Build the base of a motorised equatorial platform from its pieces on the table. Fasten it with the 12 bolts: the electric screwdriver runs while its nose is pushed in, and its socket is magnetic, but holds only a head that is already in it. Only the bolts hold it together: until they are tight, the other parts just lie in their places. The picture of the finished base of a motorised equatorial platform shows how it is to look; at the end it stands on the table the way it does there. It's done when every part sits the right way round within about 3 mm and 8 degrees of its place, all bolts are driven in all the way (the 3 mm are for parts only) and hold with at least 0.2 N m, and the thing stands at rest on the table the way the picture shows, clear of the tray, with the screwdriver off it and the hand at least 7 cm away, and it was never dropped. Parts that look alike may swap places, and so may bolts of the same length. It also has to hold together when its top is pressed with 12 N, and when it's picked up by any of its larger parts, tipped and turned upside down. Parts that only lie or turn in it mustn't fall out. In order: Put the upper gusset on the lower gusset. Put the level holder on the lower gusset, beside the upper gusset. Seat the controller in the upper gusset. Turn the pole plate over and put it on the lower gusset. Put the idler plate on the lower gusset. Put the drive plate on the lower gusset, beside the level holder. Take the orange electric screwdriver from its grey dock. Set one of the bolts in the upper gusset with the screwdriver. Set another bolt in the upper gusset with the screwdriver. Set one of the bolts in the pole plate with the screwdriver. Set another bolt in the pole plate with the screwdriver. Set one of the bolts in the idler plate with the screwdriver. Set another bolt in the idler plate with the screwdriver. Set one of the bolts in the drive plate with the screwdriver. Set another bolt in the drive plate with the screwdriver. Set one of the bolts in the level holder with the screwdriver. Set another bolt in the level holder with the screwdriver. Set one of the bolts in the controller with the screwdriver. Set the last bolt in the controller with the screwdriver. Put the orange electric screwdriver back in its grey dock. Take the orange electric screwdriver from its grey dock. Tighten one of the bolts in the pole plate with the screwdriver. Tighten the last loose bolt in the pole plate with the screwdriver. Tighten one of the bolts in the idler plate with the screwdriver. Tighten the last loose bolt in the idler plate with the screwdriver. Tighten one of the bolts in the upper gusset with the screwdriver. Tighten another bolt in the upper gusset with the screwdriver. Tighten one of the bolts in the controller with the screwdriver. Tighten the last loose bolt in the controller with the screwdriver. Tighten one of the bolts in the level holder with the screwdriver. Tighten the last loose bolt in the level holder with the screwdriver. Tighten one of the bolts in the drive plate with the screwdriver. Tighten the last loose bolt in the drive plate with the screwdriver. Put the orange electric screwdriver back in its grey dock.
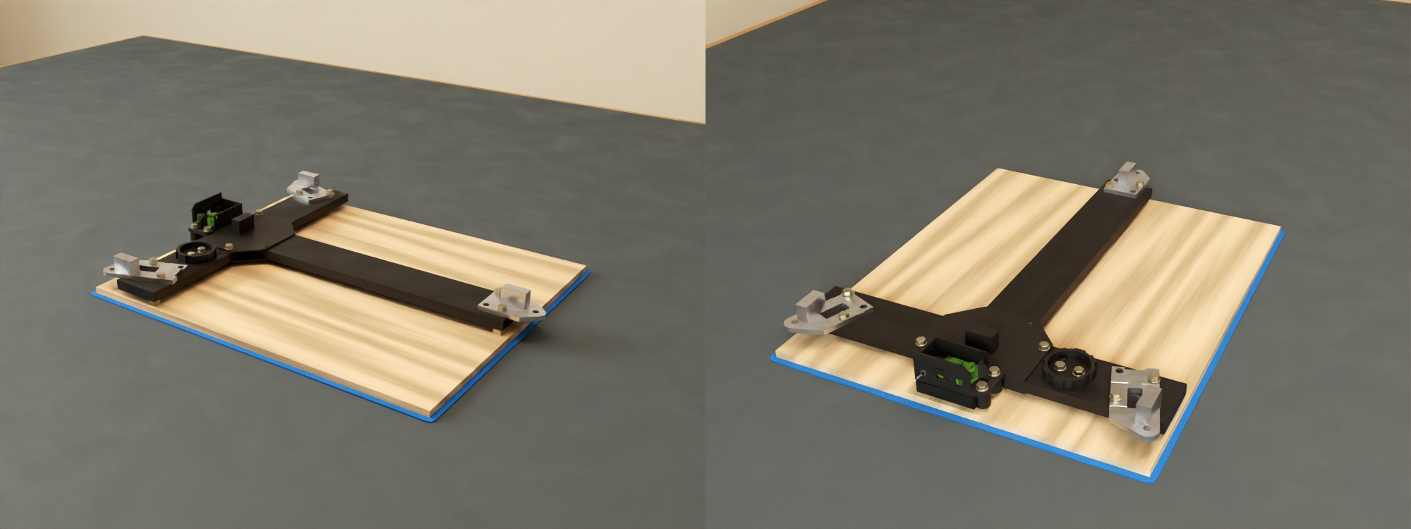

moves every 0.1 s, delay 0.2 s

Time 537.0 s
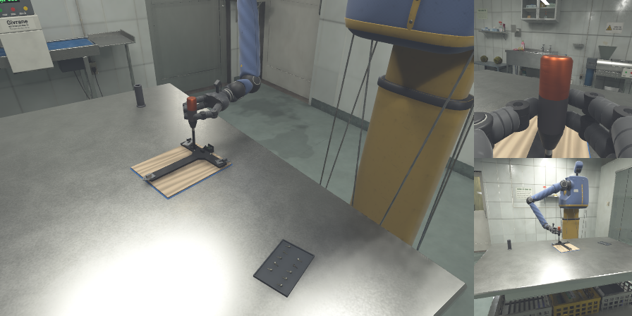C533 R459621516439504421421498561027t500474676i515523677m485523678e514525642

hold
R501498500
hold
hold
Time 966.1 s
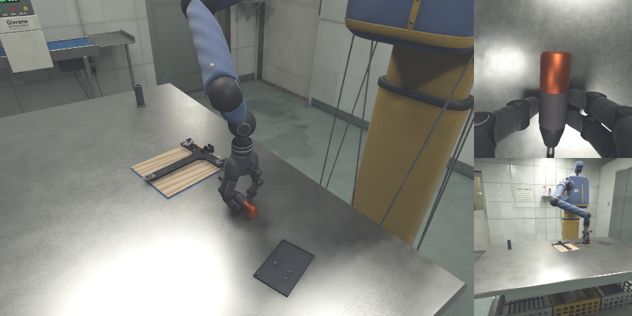C533 R504659439501600499414500449031t500473677i515527678m485526679e471530534

Rt500521492i500483495
hold
hold
hold
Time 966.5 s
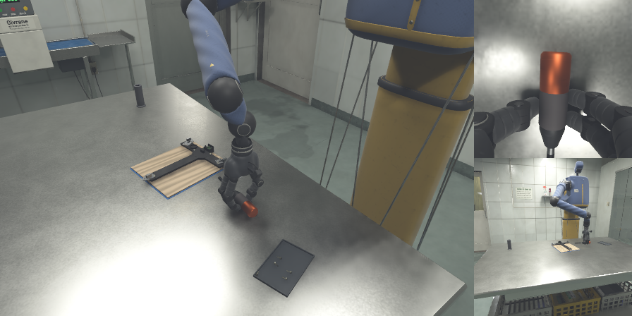C533 R504659439501600499414500449028t500474676i515525678m485525678e471530534

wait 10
R502496499500499500500
R502494498500497500500
R502492494499493500500
R502490489498486499500
R502488484496477498500
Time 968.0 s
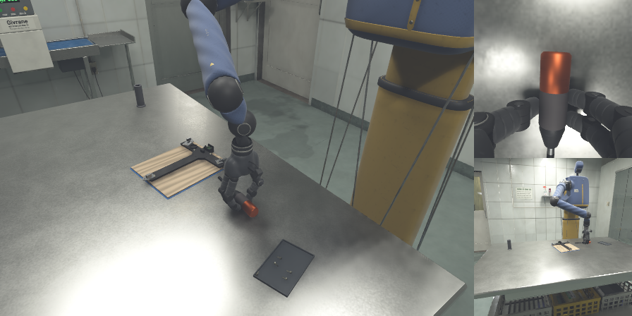C533 R504658438501600499415500447028t500474676i515525678m485525678e471530533

R502487479495469498500e494485492
R501488477493462499500
R500491476492458499500e494484491
R499493476491456499500
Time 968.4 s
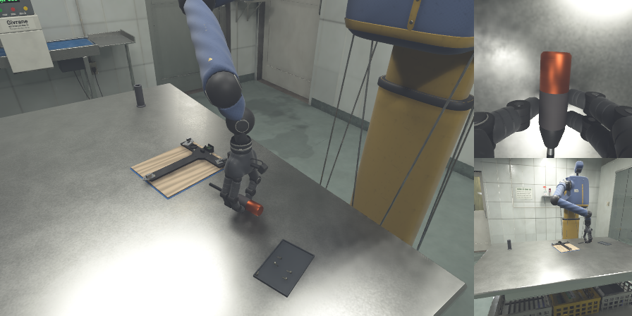C533 R505654430505600493443498418028t500474676i515525678m485525678e469524529

R499494475491456500500e496485488
R499495475490456502500
R498496474488456502500e497486486
R498495475488457503500
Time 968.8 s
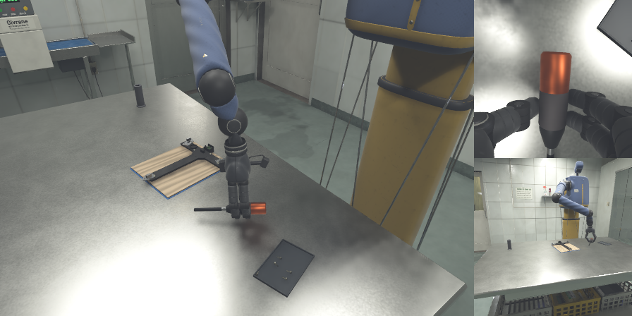C533 R504652419513598486506485401028t500474676i515525678m485525678e467517523

R498494475487457504500
R498494475486457505500e498485485
R497494477485458506500
R497494475484458507500e499485483
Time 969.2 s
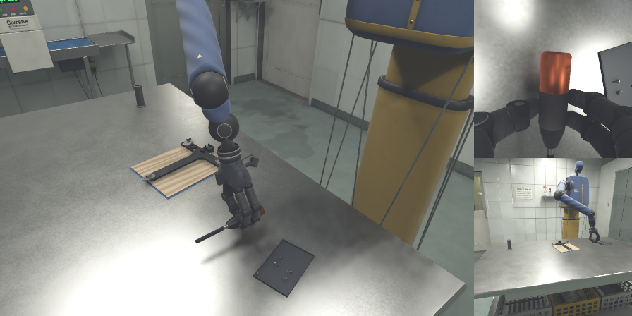C533 R503651409519596480560472425028t500474676i515525678m485525678e466513518

R496496475484459507500
R496495474484460508500
R496495472482459509500e503487477
R496495471481460510500
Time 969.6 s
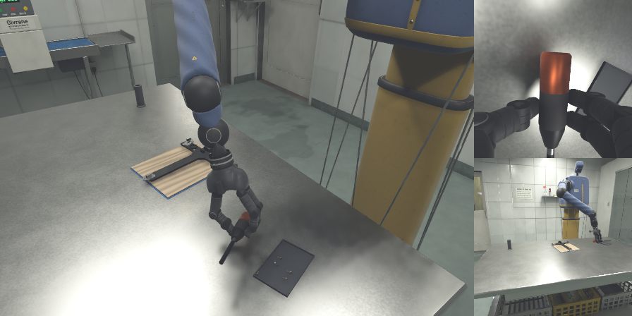C533 R502650398526593472593469483028t500474676i515525678m485525678e466506510

R496494471481461511500
R496494472480462512500e506490474
R496494472479462513500
R497494471479462514500
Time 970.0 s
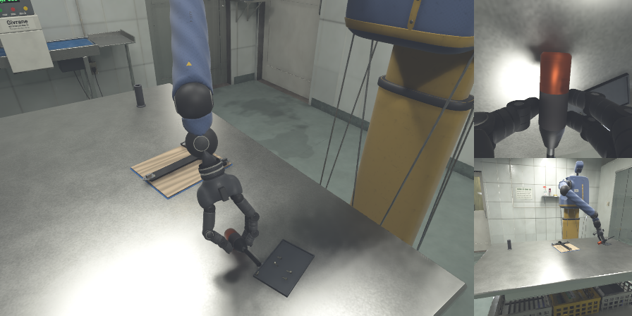C533 R499648383533587464584491554028t500474676i515525678m485525678e468499497

R499494471479463514500
R499493471477464514500
R499493471477465515500
R499494471476466516500e514501473
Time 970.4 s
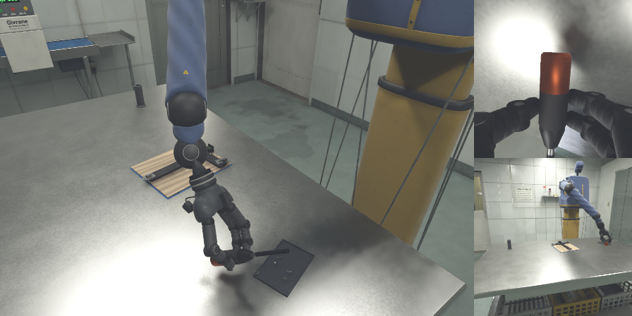C533 R498646372538583458545523586028t500474676i515525678m485525678e471496488

R500493471476467516500
R500493472476468517500e512513483
R500493472475469517500e510522491
R500494474475471517500e510526494
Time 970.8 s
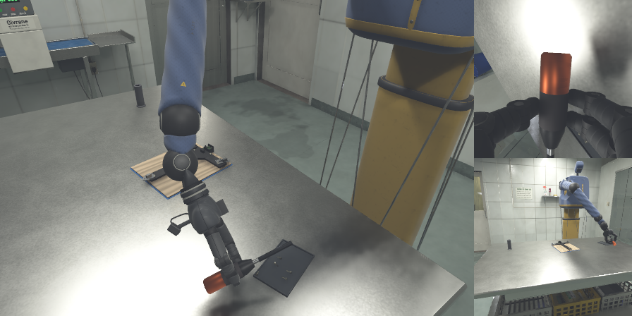C533 R497644359544576451489558581028t500474676i515525678m485525678e476495477

R500494475475472518500e510528496
R501495478476473517500e510529498
R502497483479478515500e509527499
R502497488484484511500e508521499
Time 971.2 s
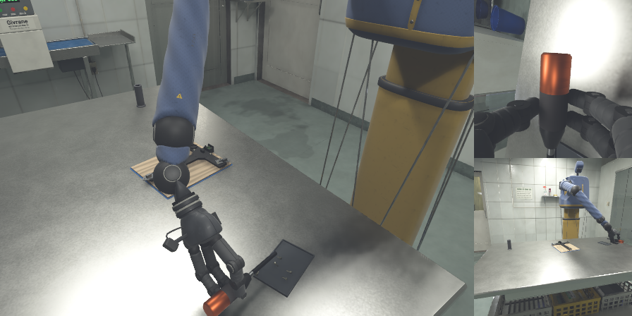C533 R497641347548568445443572539028t500474676i515525678m485525678e480503473

R502497493490490507500
R502499497494495504500
R501498498
hold
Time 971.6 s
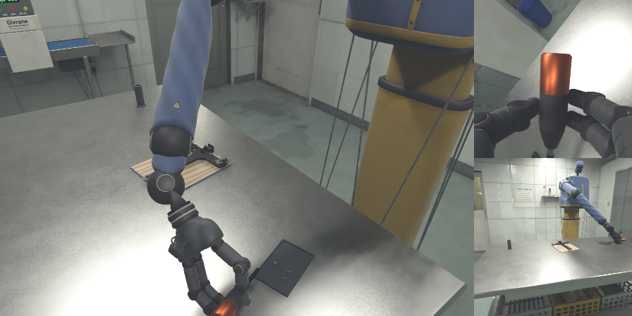C533 R497641341552563443424565503028t500474676i515525678m485525678e483510473

Ri500483494
hold
hold
hold
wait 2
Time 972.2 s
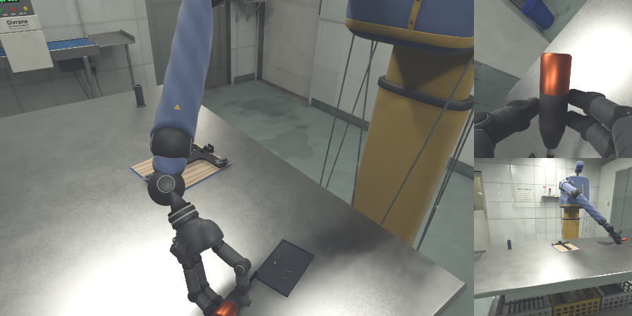C533 R497641340552563442424565502028t500474676i515525678m485525678e483510473

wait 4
R501498500500499501500
hold
R501498500500500500500
hold
hold
hold
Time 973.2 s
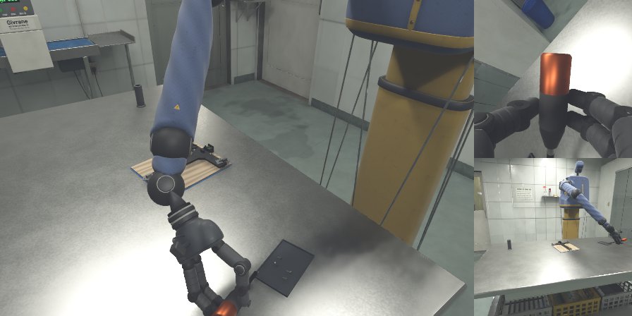C533 R497641340552563442424565501028t500474676i515525678m485525678e483510473

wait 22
R501501501
R500504502
R501506503
R501506503
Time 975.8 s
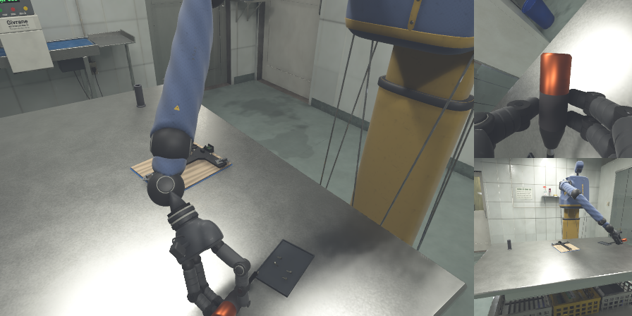C533 R497642341552563442424565501028t500474676i515525678m485525678e483511473

R502504503
R503502504
R503500504
R504499504
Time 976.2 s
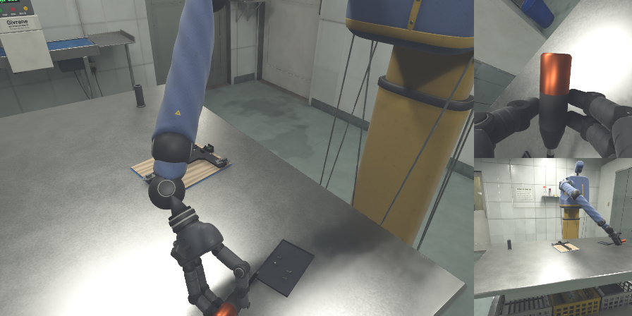C533 R497645342552563442424565501028t500474676i515525678m485525678e484513473

R505498505
R505498505
R504498505
R504498505
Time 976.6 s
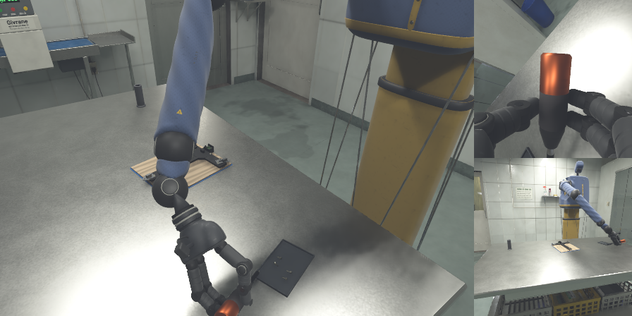C533 R498645344552563442424564501028t500474676i515525678m485525678e483512475

R504498504
R503498503
hold
hold
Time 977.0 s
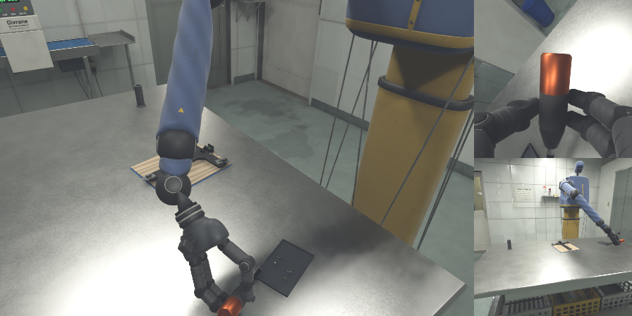C533 R500645346552563442424565501028t500474676i515525678m485525678e482511476

hold
hold
hold
hold
hold
hold
hold
hold
hold
hold
hold
hold
hold
hold
hold
hold
hold
hold
hold
hold
hold
hold
hold
hold
hold
hold
hold
hold
hold
Rm500483494
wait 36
Rt500520492
hold
R501498499500499499500
R501499498499498497500
R500499497498498495500
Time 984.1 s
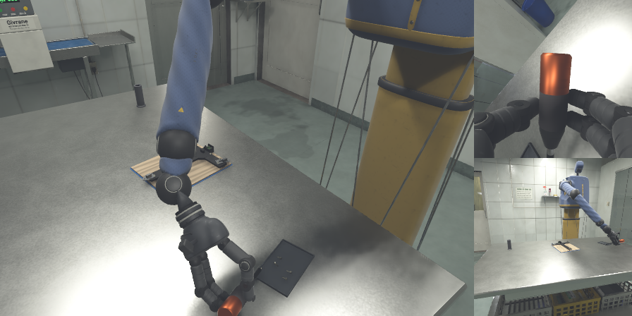C533 R500645346552563442424565501028t500474676i515525678m485525678e482511476

R500500498498497494500
R500499498499498495500
R501499499
R501498499499500500500
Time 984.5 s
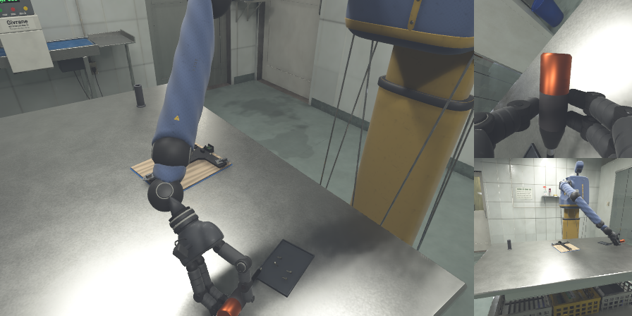C533 R499646345559557443429570497028t500474676i515525678m485525678e484517475

R501497500
hold
hold
hold
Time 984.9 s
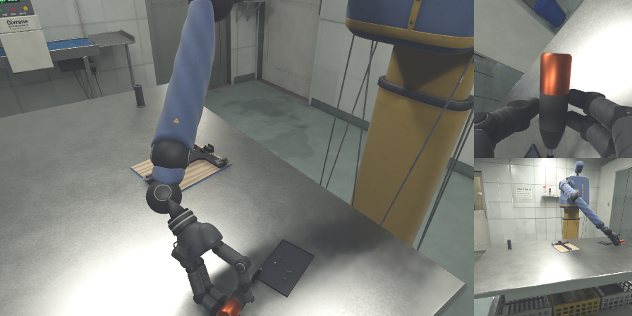C533 R499646344560556443430571496028t500474676i515525678m485525678e485519475

hold
hold
hold
hold
hold
hold
hold
hold
hold
hold
Rt500520493
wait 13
R502499500
R502499500501499500500
hold
R501498500
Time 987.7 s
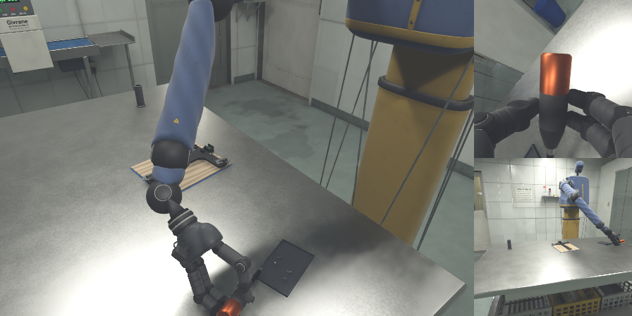C533 R499646344560556443430571496028t500474676i515525678m485525678e486519475

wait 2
R502499501
R503499502
R504498503500499500500
R503497502
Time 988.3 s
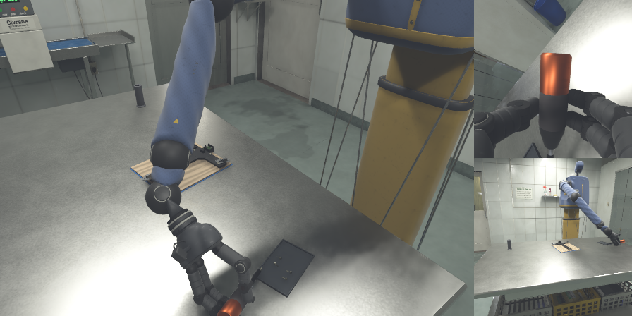C533 R499646345560557444430571496028t500474676i515525678m485525678e486519474

R504498502
R505498502500499500500
R505498503
R505498503500499500500
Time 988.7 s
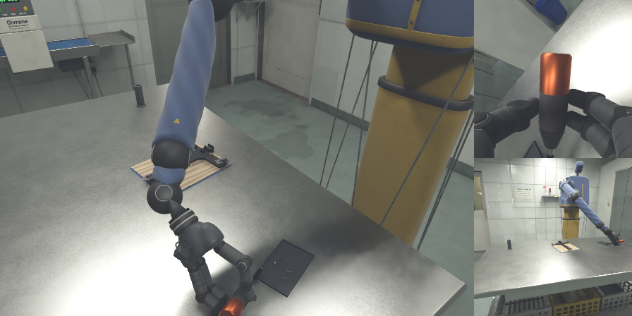C533 R501646346561556444430571495028t500474676i515525678m485525678e485519475

R506499504500499500500
R507499504500499500500
R508498506500499500500
R508498508
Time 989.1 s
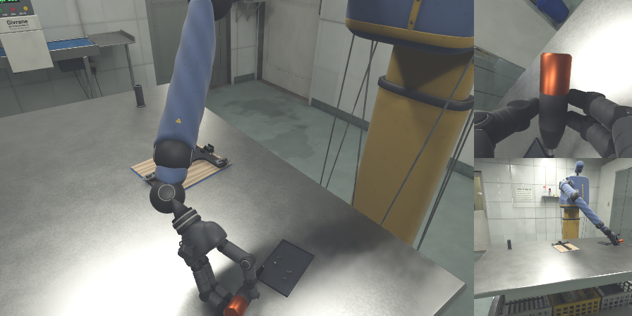C533 R502646347562556445430571494028t500474676i515525678m485525678e485518475

R508498510
R508498510
R509498510
R510498511
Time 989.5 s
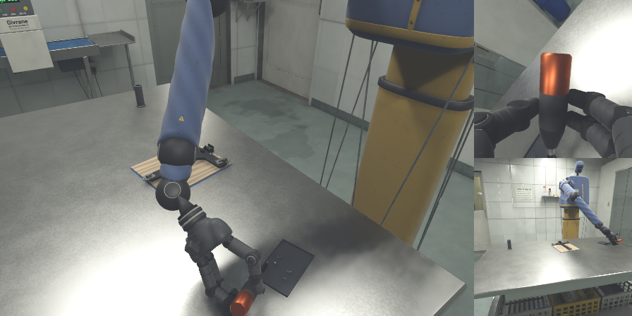C533 R505646350562556445430571494028t500474676i515525678m485525678e483517478

R508498511
R507498510
R507498510
R508498509
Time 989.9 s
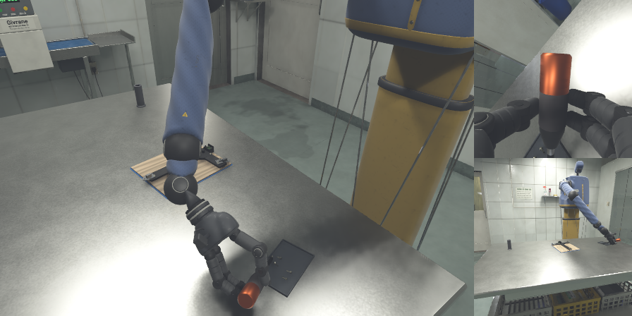C533 R509646355562556445430571494028t500474676i515525678m485525678e480514482

R509498509
R509499509
R509499510
R509498510
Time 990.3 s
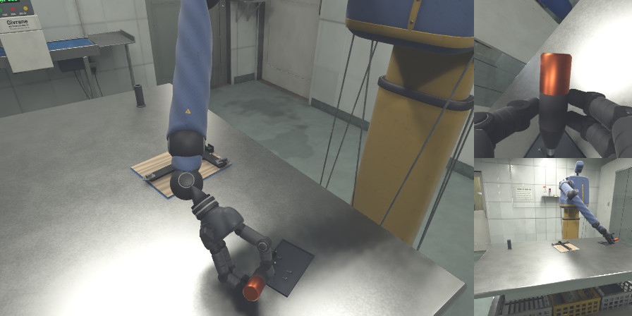C533 R512646359562556445430571494028t500474676i515525678m485525678e478513484

R509498509
R508498508
R508498507500498500500
R508499505500496500500
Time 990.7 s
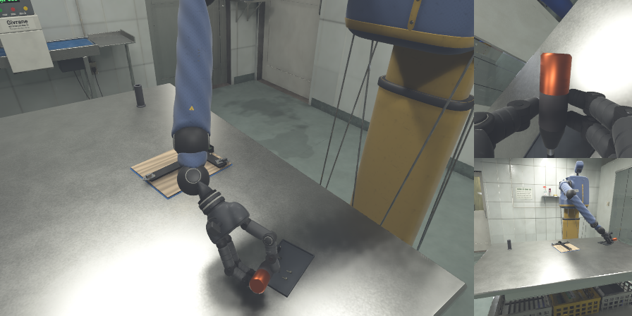C533 R516646363562556445430571494028t500474676i515525678m485525678e476511487

R508499503500496500500
R506499502500497500500
R504498501
hold
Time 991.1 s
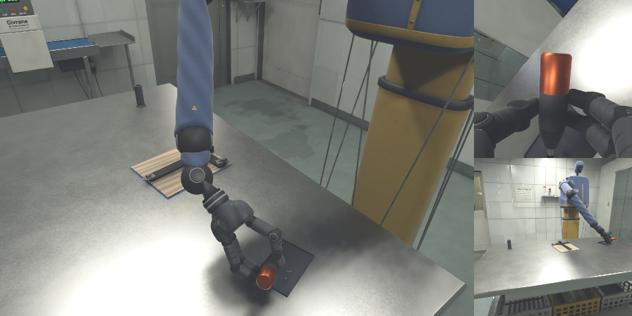C533 R519647366564556448430571490028t500474676i515525678m485525678e476511486

hold
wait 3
R502498500
R503498500500499500500
R504498500
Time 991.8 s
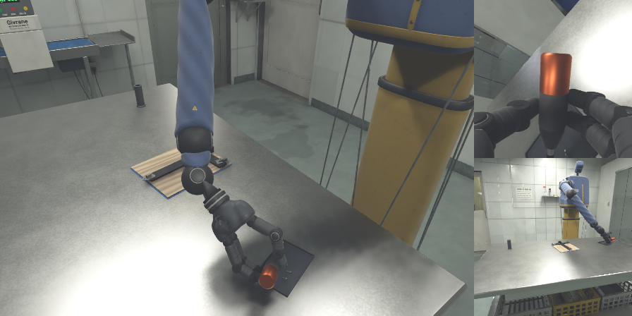C533 R519647366565556449431571490028t500474676i515525678m485525678e476511485

R504498501500499500500
hold
R502498502
hold
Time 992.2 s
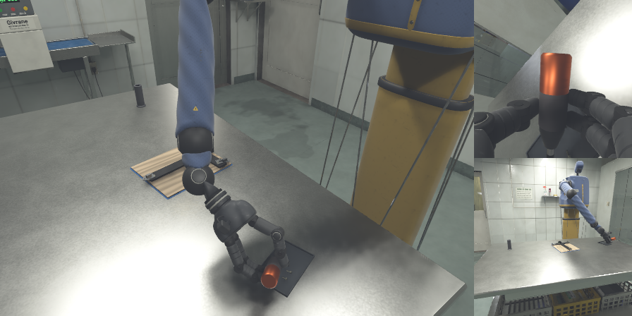C533 R520647366566556450431571489028t500474676i515525678m485525678e477511485

R502499502
hold
R502498502
Ri500483494
